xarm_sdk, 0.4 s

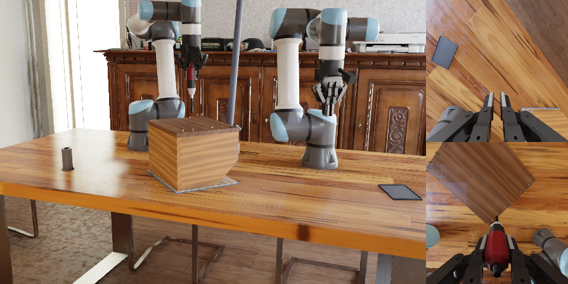R 269 -72 380, 0 0 -100, 5 -100 0, 30. L 482 480 301, 0 0 -100, 75 -67 0, 10. Camera 1868 602 491, -92 -33 -22, -34 94 0
right.set_servo_cartesian([269.0, -72.0, 380.1, 180.0, -0.1, 2.6])
right.set_gripper_position(296)
left.set_servo_cartesian([482.2, 479.6, 300.6, -179.8, 0.0, 48.2])
left.set_gripper_position(103)

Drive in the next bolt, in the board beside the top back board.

right.set_servo_cartesian([250.5, -55.6, 378.3, 180.0, 0.0, 2.7])
right.set_gripper_position(12)
left.set_servo_cartesian([482.1, 479.6, 300.6, -179.9, 0.0, 48.2])
